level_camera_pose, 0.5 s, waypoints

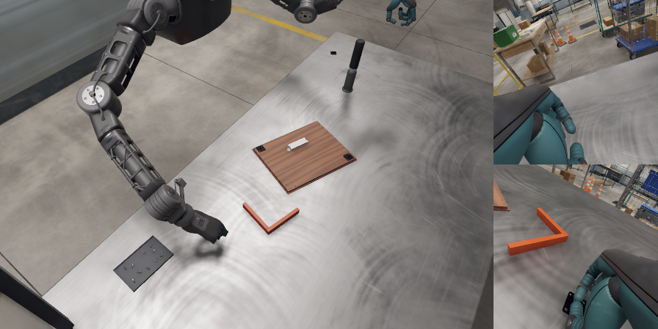R -101 943 522, 8 98 19, 93 0 -36, 0, tips 18 39 105, 19 55 107, 7 45 63, -10 43 56. L 567 653 1237, -8 98 -19, -92 0 39, 7, tips 18 -32 106, 18 -63 108, 6 -44 74, -10 -41 66. Base. Camera 962, 0 76 65, 100 0 0
R475736380508598519593500464000t500500500i500500500m500500500r500500500 L642663559492598481408500539007t500500500i500500500m500500500r500500500 B500500500

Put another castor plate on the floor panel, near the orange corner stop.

R499733401513598517578500438000t500505497i501494497m500500501 L623692595501598479400500495007m500501500r500499500
